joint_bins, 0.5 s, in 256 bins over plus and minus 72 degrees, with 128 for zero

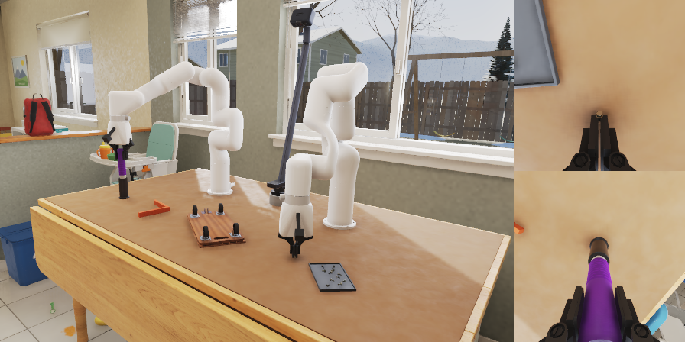R joints 6 -2 -40 121 -1 60 -59, 436 -589 210, 0 0 -100, 42 -91 0, 32. L joints 37 6 -41 151 9 25 27, 424 364 30, 1 0 -100, 63 -78 0, 2. Camera 1305 929 500, -76 -62 -21, -64 77 2

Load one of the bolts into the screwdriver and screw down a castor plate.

128 128 128 128 128 128 128 0 128 126 127 128 125 129 130 1
